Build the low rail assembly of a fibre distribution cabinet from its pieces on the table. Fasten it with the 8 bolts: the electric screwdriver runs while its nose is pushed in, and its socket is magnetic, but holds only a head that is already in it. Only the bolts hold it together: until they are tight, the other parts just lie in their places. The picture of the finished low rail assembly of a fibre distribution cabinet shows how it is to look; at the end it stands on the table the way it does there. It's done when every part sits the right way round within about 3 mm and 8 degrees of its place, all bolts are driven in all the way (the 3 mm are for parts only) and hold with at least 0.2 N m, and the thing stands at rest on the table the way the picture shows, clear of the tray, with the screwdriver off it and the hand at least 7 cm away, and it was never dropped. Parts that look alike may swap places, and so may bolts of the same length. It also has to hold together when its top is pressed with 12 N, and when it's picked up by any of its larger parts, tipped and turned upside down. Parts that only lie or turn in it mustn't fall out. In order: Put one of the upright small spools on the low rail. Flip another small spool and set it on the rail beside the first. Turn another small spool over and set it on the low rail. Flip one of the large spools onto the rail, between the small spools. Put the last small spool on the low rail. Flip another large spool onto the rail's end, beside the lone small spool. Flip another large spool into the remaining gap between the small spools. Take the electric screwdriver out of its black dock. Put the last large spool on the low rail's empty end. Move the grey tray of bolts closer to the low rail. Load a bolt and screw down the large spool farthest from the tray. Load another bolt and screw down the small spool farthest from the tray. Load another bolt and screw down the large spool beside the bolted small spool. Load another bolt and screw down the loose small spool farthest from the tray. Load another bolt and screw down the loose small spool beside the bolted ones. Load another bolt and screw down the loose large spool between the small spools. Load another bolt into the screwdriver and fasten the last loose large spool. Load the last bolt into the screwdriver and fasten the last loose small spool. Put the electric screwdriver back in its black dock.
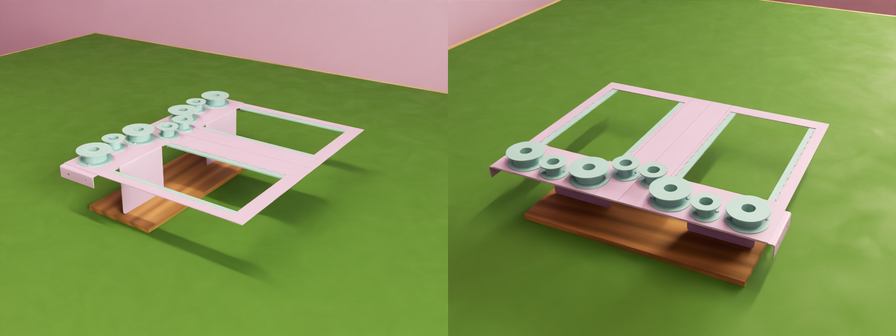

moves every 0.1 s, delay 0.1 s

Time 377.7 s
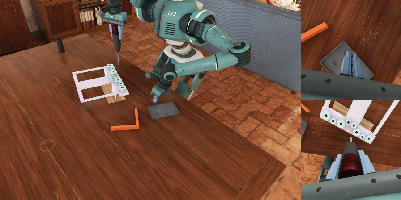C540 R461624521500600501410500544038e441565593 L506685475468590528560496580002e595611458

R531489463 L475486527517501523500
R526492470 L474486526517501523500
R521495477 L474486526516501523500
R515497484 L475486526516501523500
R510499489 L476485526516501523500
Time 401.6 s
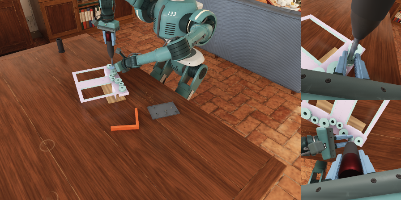C540 R446640536500600500410500544038e430574609 L446676537433549555564500577017e531609465

R500488500
R500485500 L501501500
R500485499 L501499499
R499488501 L504497497
R498494502 L508495494
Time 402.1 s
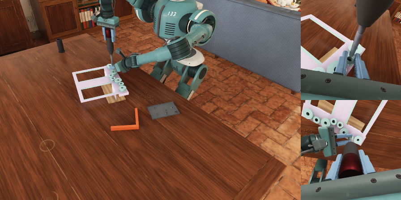C540 R446634536500600500410500544038e431573609 L446676537433550555564500577017e532609465

R498498503 L512494491
R499500501 L514493489
R500501500 L514495489
L512497490
R500500501 L508498494
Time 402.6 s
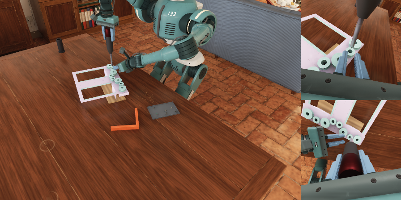C540 R445634537500600500410500544038e431573610 L452673532433550555564499577017e538606462

R500500501 L504499497
L501500500
hold
hold
R500499500
hold
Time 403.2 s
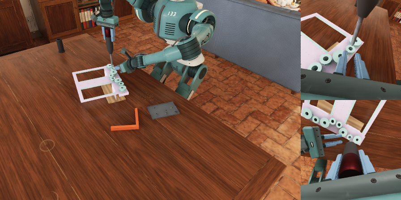C540 R445635537500600500410500544038e431573610 L454673531433550555564500577017e541606460

hold
hold
hold
hold
hold
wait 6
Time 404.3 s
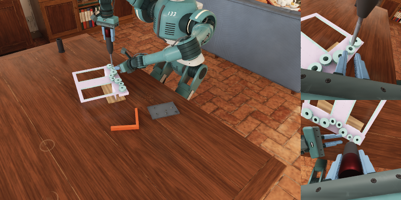C540 R445635537500600500410500544038e431573610 L454673531433550555564500577017e541606461

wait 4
R501500499 L498501502
R502501498 L496501504
R502502497 L492502507
R502503497 L489503509
R502505498 L487504510
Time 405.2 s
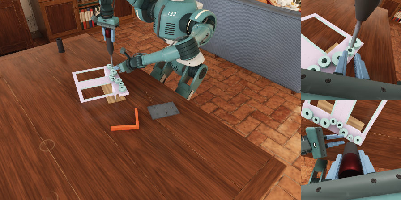C540 R446636536500600500410500544038e431573609 L452673533433550555564500577017e538607462

R501505499 L488504509
R500504500 L490503508
R500503500 L493503506
R500503500 L495503504
R500503500e501498501 L498504502
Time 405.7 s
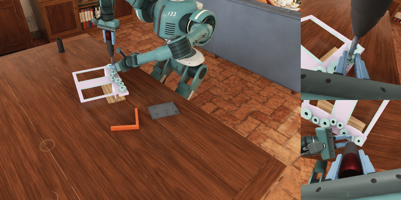C540 R446638536500600500410500544038e430574608 L446675537433550555564499577017e531608465

R501503500 L499503501
R501504500 L500503500
R500505501
hold
R500504501
